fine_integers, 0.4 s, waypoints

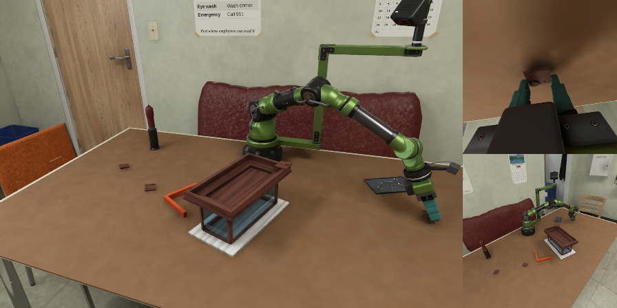R 257 596 33, 0 47 -88, -100 0 0, 38. Camera 1206 332 625, -84 -33 -43, -35 94 -3
25722,59645,3290,-19427,19519,4912,3762

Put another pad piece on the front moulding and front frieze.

25794,51308,8171,-23562,15328,6035,2791
